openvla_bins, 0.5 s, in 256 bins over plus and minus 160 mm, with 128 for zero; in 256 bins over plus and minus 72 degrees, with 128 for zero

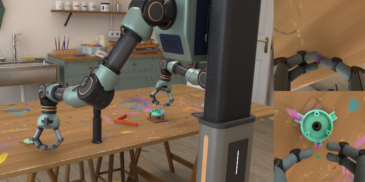R 132 80 1941, -15 96 25, -92 -23 31, 26, tips 0 -22 130, 12 21 131, -12 21 130. L -359 236 1406, -5 100 2, 100 5 -3, 3, tips 0 10 130, 12 -10 130, -12 -9 131. Base. Camera 553, 3 -98 -21

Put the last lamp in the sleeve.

128 128 128 128 128 128 53 128 128 128 128 128 128 128 128 128 146 95 199 136 56 117 0 128 128 128 128 128 128 128 128 128 128 128 128
